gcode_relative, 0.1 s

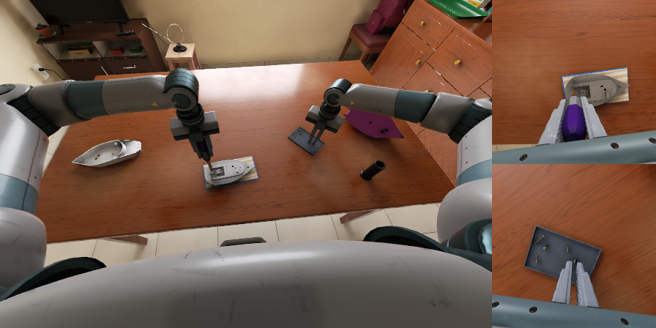R 586 -356 30, -1 1 -100, -63 -78 0, 9. L 483 104 152, 0 0 -100, 13 -99 0, 29. Base. Camera 123 -7 675, 50 -5 -86, -9 -100 0

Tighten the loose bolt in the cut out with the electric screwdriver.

T1 G91 G1 X0.0 Y0.0 Z0.0 A0.0 B0.0 C0.0 S9.6
T2 G91 G1 X0.0 Y0.0 Z0.0 A0.0 B0.0 C0.0 S19.0
